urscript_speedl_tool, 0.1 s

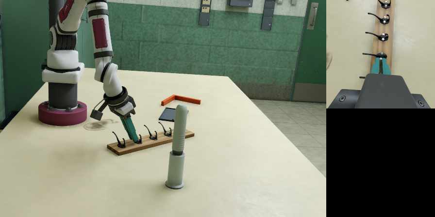R -58 456 1117, 32 88 34, 64 6 -77, 6. Camera 1252, 2 31 95, 100 -8 0

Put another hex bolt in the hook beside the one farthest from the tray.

speedl(in_tool([0.000, 0.000, 0.000, 0.00, 0.00, 0.00]), a=5)
rq_move(255)
